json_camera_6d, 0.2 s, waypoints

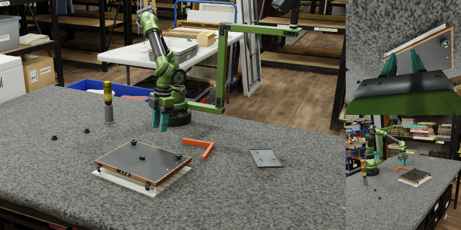R -51 43 1552, -9 95 31, 62 30 -73, 38. Camera 731, 1 -93 -36
{"arm": {"position": [-0.051, 0.043, 1.552], "rotation": [0.782, -0.120, 0.612, 0.616, 0.297, -0.730], "gripper": 0.038}}

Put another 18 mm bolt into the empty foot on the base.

{"arm": {"position": [-0.022, 0.041, 1.547], "rotation": [0.865, -0.162, 0.475, 0.501, 0.323, -0.803], "gripper": 0.038}}
